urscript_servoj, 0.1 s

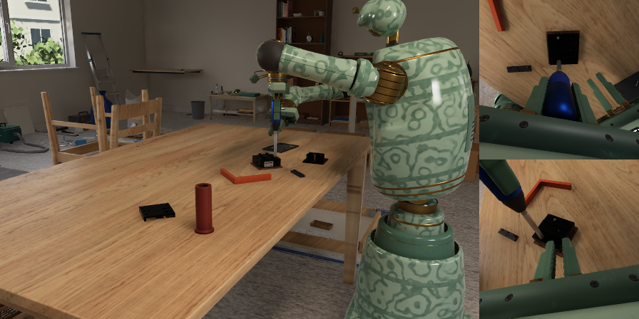R joints 87 40 -84 102 -88 45 -47, 533 -11 110, 9 80 -59, 99 -11 -1, 12. L joints 119 23 -96 100 -110 106 73, 495 66 188, 0 0 -100, 50 -86 0, 34. Torso joints 211. Base. Camera -92 1522 427, 44 -87 -25, -89 -45 0
servoj([1.5134, 0.6912, -1.4688, 1.7822, -1.5372, 0.7937, -0.8199]) # right
rq_move(227) # right
servoj([2.0831, 0.4031, -1.6804, 1.7443, -1.9238, 1.8580, 1.2694]) # left
rq_move(175) # left
set_torso([0.211])
set_base([0.000, 0.000, 0.0000])

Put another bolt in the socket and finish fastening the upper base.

servoj([1.5135, 0.6903, -1.4689, 1.7802, -1.5368, 0.7946, -0.8209]) # right
servoj([2.0672, 0.4059, -1.6842, 1.7482, -1.9321, 1.8424, 1.2777]) # left
rq_move(255) # left
set_base([0.000, 0.000, 0.0002])
